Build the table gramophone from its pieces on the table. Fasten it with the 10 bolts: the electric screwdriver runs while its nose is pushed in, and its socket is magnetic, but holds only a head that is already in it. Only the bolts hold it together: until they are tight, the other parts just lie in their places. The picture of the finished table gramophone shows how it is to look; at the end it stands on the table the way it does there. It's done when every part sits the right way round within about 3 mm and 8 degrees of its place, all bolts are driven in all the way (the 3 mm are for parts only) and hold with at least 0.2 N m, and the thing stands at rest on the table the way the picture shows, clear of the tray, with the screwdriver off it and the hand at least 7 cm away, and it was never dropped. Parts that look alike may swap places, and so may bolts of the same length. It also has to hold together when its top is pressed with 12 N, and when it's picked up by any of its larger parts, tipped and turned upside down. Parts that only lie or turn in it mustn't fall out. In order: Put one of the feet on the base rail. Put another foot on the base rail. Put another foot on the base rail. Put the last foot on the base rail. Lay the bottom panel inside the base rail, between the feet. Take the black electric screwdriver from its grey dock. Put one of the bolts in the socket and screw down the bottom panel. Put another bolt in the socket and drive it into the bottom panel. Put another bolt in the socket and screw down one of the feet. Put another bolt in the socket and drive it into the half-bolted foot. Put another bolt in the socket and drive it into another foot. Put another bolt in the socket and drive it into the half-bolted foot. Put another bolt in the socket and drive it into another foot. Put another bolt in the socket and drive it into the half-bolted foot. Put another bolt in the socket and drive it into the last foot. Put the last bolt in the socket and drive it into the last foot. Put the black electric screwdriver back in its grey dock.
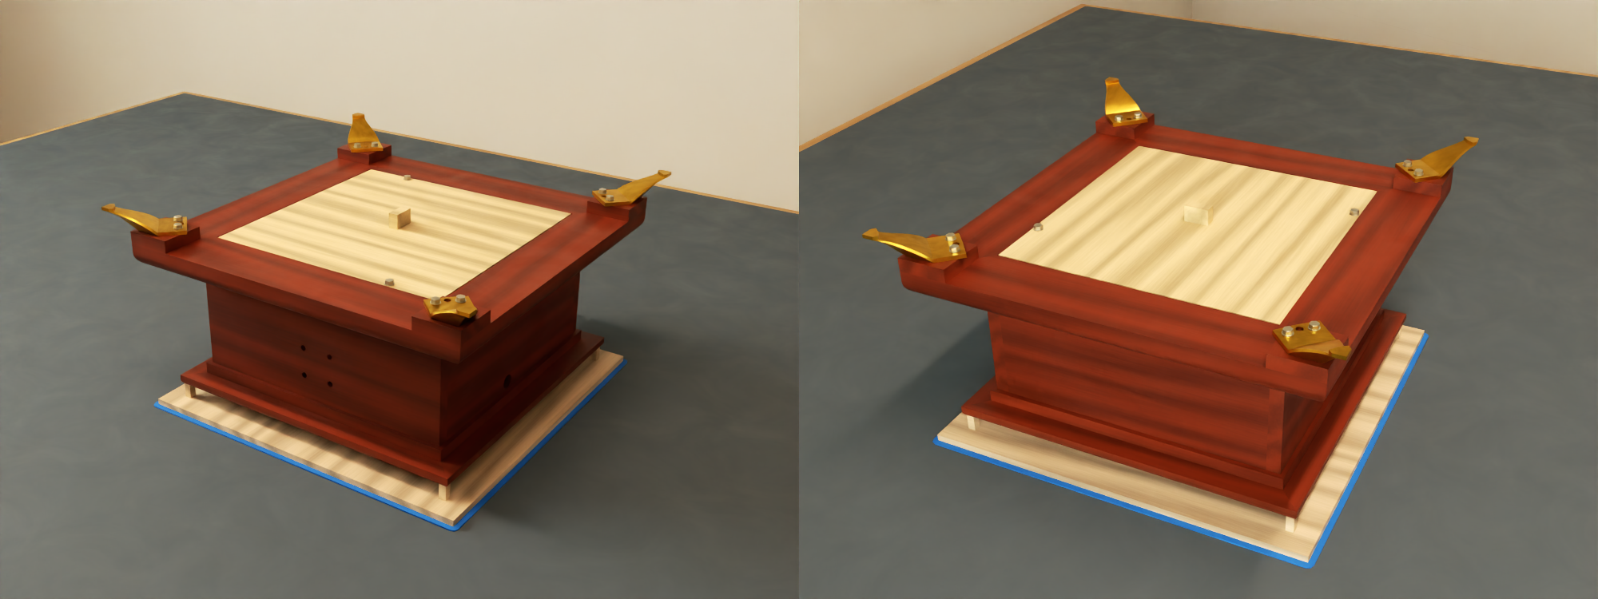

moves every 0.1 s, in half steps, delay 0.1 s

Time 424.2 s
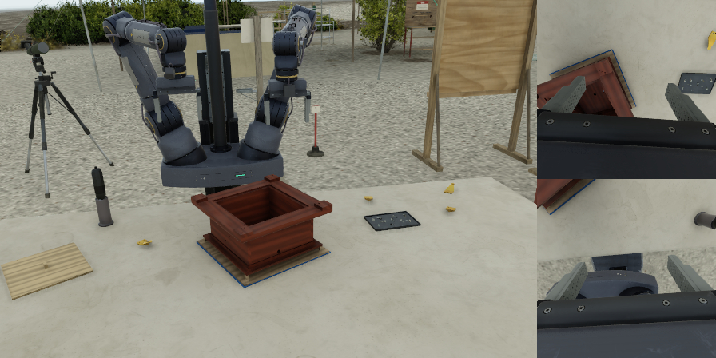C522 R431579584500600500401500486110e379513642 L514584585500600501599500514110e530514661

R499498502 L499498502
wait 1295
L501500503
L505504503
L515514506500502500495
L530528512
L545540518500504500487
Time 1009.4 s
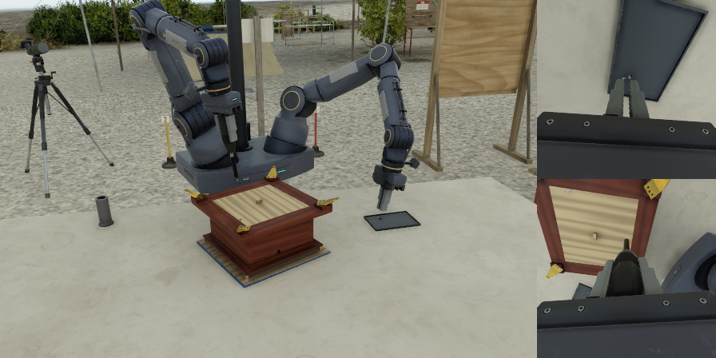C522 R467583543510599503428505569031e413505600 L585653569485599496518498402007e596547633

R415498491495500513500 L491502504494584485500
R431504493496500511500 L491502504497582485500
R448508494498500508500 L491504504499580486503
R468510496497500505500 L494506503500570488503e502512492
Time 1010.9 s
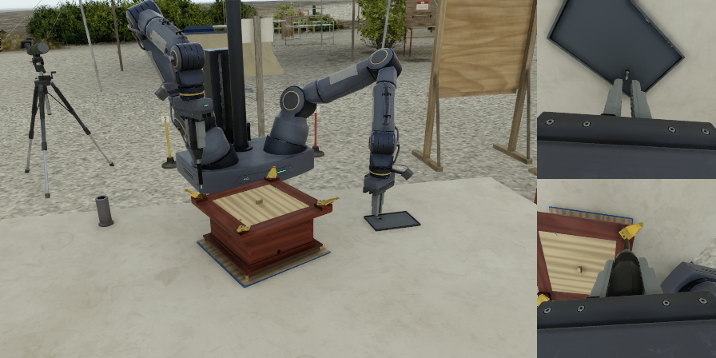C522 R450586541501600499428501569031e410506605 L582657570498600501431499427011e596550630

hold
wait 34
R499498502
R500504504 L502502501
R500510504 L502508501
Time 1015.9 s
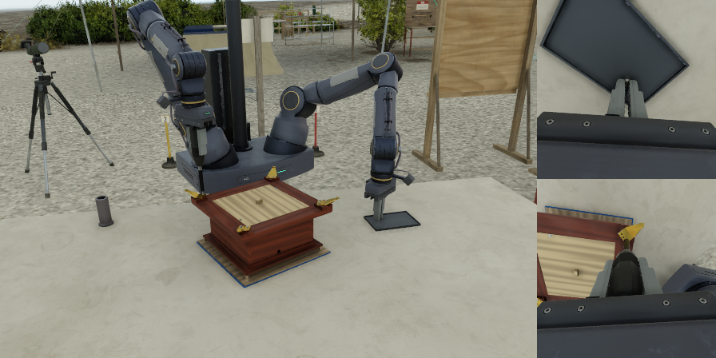C522 R450592542501600499428501569031e410506604 L583661569498600501431500427002e597553628

R500500500
hold
R502500501
hold
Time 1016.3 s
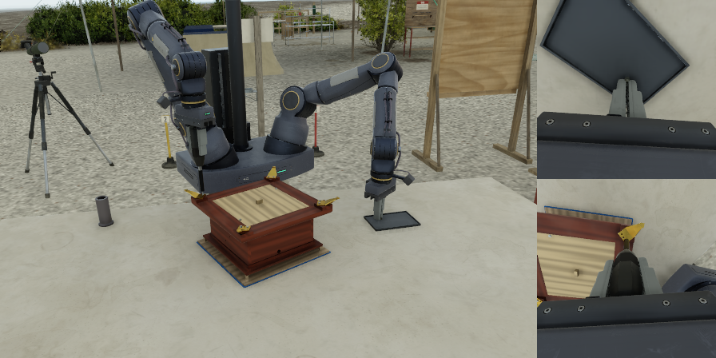C522 R450592541500600500428500569031e411506603 L583661569498600501431500427002e597553628

R500498504
R497496505
L499500502
R497498501
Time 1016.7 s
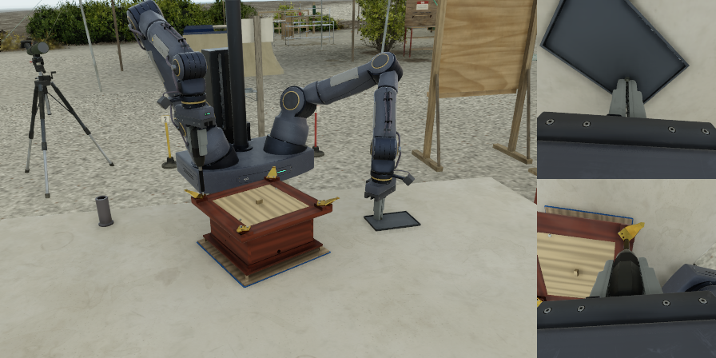C522 R450592542501600499428501569031e410506604 L583661569498600501431500427002e596553628

R498500499
R500500500
hold
R501500503
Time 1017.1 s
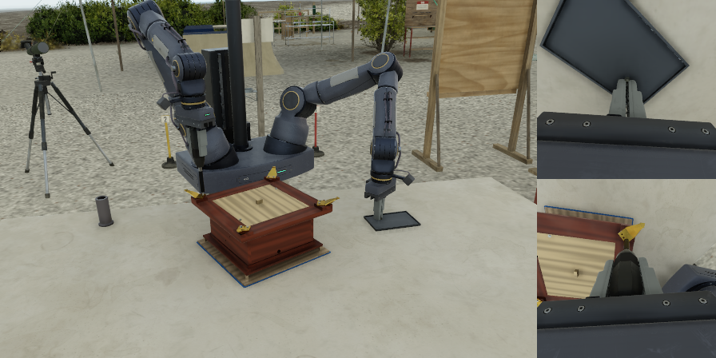C522 R450592542501600499428501569031e411506603 L583661569498600501431500427002e597553628

hold
hold
R499496502
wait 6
R499500502 L500496500
R499502502 L500492500500496500500
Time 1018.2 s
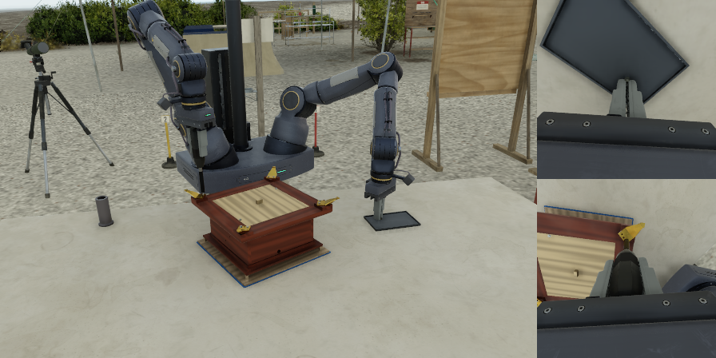C522 R450593542501600499428501569031e411506603 L583660569498600501431500427002e596553628

R499506502 L502484501499484502500
R499508502 L502480501498470503500
R499510502 L504482500499452506500
R499512502 L505486498499436511500
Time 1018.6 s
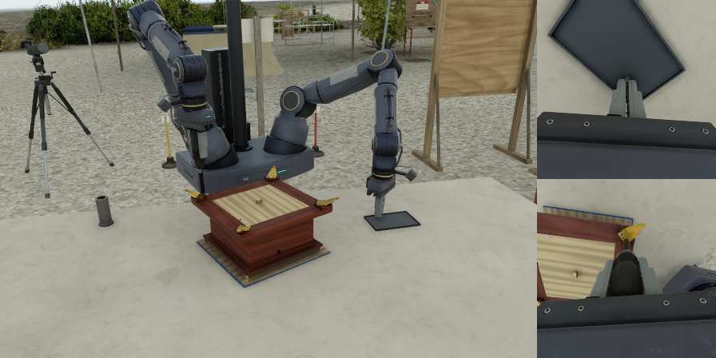C522 R450594542500600499428501569031e411506602 L584657569496600500449498414002e596550630

R499510502 L506490497500426512500
R499508502 L508492498502422513500
R499508502 L507494499504418514500
L506494501505416516500e506500513
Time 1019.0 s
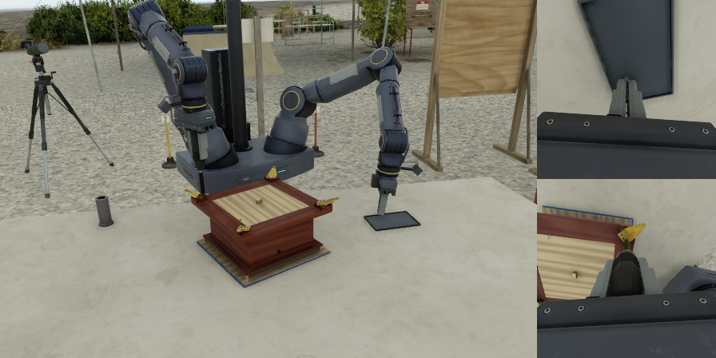C522 R450594542500600500428501569031e411506602 L585656568487599496504497400002e596549632

L505492498508416518500
R496508502 L507492499511418518500
L508494498511418518500
L505494498512420519500
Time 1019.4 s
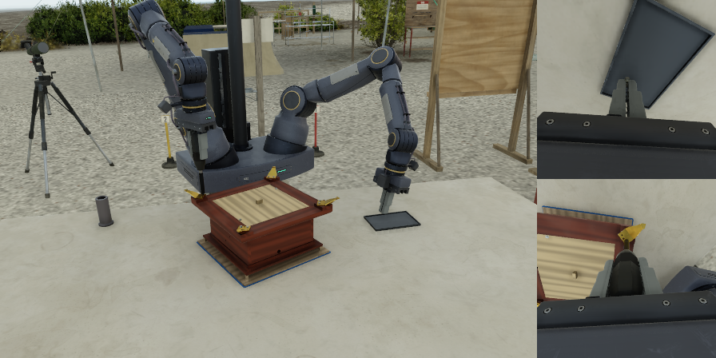C522 R450595542501600500428501569031e411505602 L587654567478597492560507420002e597548633

L505494498514420520500
L505492498517420519500
R499508502 L505492498520422521500
L506492497521422523500
